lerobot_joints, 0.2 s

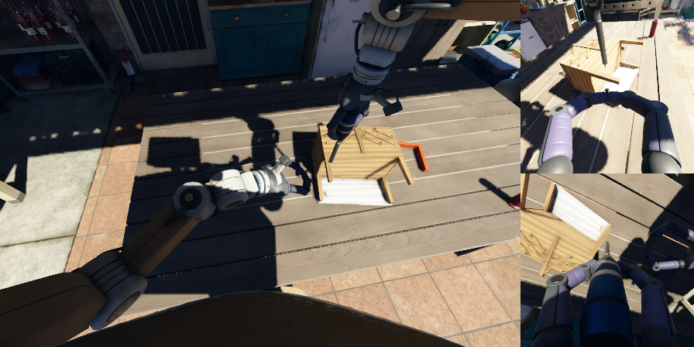R joints 115 12 -124 73 -68 31 31, 477 -200 311, 1 1 -100, -50 87 0, 23, tips 0 -21 145, 0 19 146. L joints 20 -1 -40 88 -28 -30 104, 426 -123 208, 46 -80 -40, -88 -47 -7, 0, tips 0 7 130, 0 -6 130. Torso joints 592. Base. Head 0 55. Camera 89 -1 690, 57 0 -82, 0 -100 0
{"right_j1.pos": 115.3, "right_j2.pos": 11.6, "right_j3.pos": -124.0, "right_j4.pos": 73.3, "right_j5.pos": -68.3, "right_j6.pos": 30.8, "right_j7.pos": 30.6, "right_grip.pos": 18, "right_thumb_x.pos": 0.0, "right_thumb_y.pos": -20.6, "right_thumb_z.pos": 145.4, "right_index_x.pos": 0.0, "right_index_y.pos": 18.5, "right_index_z.pos": 145.6, "left_j1.pos": 19.6, "left_j2.pos": -0.9, "left_j3.pos": -40.0, "left_j4.pos": 87.7, "left_j5.pos": -28.4, "left_j6.pos": -30.2, "left_j7.pos": 103.7, "left_grip.pos": 0, "left_thumb_x.pos": 0.0, "left_thumb_y.pos": 6.8, "left_thumb_z.pos": 129.7, "left_index_x.pos": 0.0, "left_index_y.pos": -6.4, "left_index_z.pos": 130.3, "t1.pos": 591.8, "forward.pos": 0.0, "left.pos": 0.0, "turn_left.pos": 0.0, "pan.pos": 0.0, "tilt.pos": 55.0}

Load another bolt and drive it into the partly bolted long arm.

{"right_j1.pos": 115.2, "right_j2.pos": 11.6, "right_j3.pos": -124.0, "right_j4.pos": 73.2, "right_j5.pos": -68.3, "right_j6.pos": 30.8, "right_j7.pos": 30.6, "right_grip.pos": 6, "right_thumb_x.pos": 0.0, "right_thumb_y.pos": -0.2, "right_thumb_z.pos": 137.0, "right_index_x.pos": 0.0, "right_index_y.pos": -12.5, "right_index_z.pos": 129.6, "left_j1.pos": 21.6, "left_j2.pos": -4.7, "left_j3.pos": -41.9, "left_j4.pos": 80.0, "left_j5.pos": -23.8, "left_j6.pos": -26.3, "left_j7.pos": 104.3, "left_grip.pos": 0, "left_thumb_x.pos": 0.0, "left_thumb_y.pos": 4.1, "left_thumb_z.pos": 128.0, "left_index_x.pos": 0.0, "left_index_y.pos": -2.4, "left_index_z.pos": 128.3, "t1.pos": 593.2, "forward.pos": 0.0, "left.pos": 0.0, "turn_left.pos": 0.0, "pan.pos": 0.0, "tilt.pos": 54.9}
